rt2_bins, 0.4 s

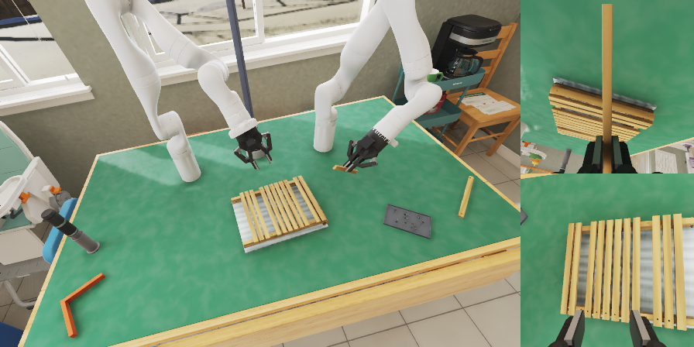R 311 -19 232, 30 30 -91, 12 -95 -28, 42. L 359 296 157, 8 -68 -73, 94 30 -18, 6. Camera 908 -95 795, -69 8 -72, 21 97 -10

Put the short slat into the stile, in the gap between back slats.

0 128 128 128 128 128 128 150 138 60 142 94 173 165 255
